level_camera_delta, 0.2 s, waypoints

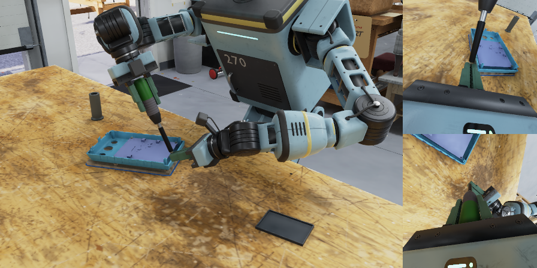R -137 369 943, 38 91 -18, 82 -24 52, 34. L -72 506 913, -82 42 39, 43 0 90, 3. Base. Camera 597, 0 44 90, 100 1 0

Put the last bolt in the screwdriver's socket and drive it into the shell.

R501500500510525495490 L499499501500500500497
